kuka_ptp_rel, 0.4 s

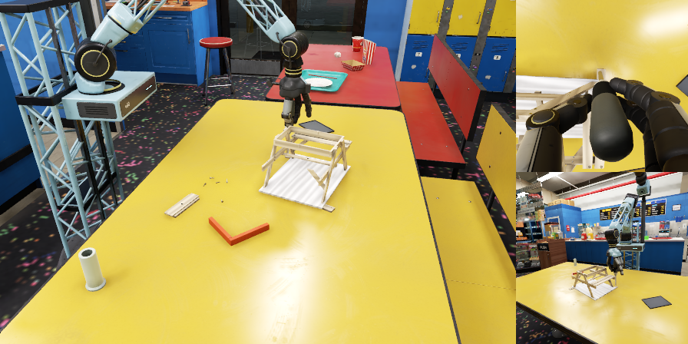R joints -25 43 -28 98 30 46 -88, 755 76 158, 1 4 -100, 33 94 5, 22, tips 0 -21 175, 30 19 177, 0 24 178, -30 95 176. Torso joints 510. Base. Camera 826 -1326 729, -12 86 -49, 99 14 -1

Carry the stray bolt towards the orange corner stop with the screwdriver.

PTP_REL {A1 0.03, A2 -0.27, A3 -0.08, A4 0.02, A5 -0.17, A6 0.22, A7 0.03}
GRIP(6.8)
